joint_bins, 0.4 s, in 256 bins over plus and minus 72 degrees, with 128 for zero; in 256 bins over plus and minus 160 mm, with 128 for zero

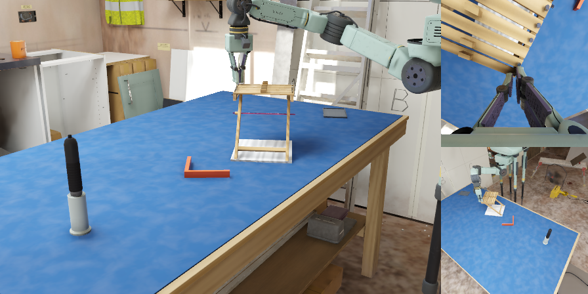R joints 20 108 -81 71 -77 103 -88, 795 173 227, 2 -2 -100, 62 78 0, 5. Torso joints 608. Base. Camera -122 1554 529, 56 -77 -32, -81 -58 -1

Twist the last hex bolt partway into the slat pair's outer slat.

128 128 128 128 128 128 128 0 128 128 128 128
